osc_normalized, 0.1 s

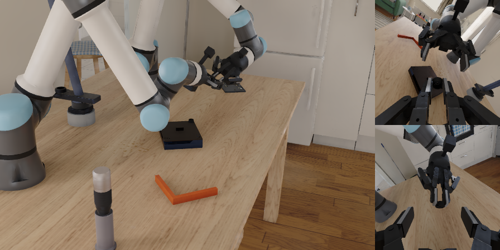R 452 97 205, 9 94 -32, 92 -21 -34, 80. L 466 163 183, -29 -93 -24, -81 10 58, 18. Camera 891 -1310 658, -31 86 -39, 94 35 2

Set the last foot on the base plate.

[0.002, 0.001, 0.001, 0.004, -0.004, 0.005, -0.88, -0.007, -0.039, 0.012, -0.015, 0.025, 0.011, 1.00]
